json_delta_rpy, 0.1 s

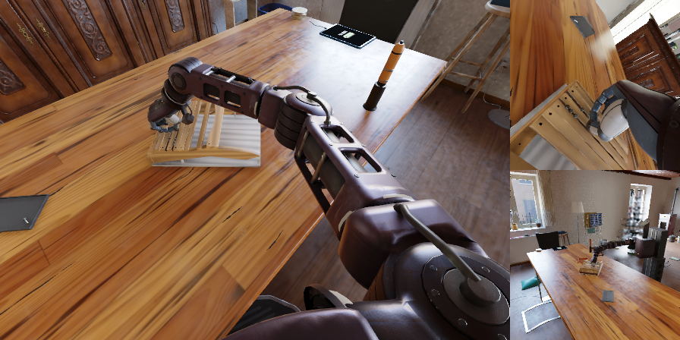R 638 -1 79, 19 -7 -98, 36 93 0, 0, tips 15 34 90, 17 45 91, 6 37 56, -8 35 51, -18 34 46. Base. Head -24 53. Camera 119 -32 512, 55 -24 -80, -41 -91 0

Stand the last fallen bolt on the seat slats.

{"arm": {"position": {"x": -0.1, "y": -0.7, "z": -1.9}, "rotation": {"roll": 0.0, "pitch": 0.0, "yaw": -1.0}}}
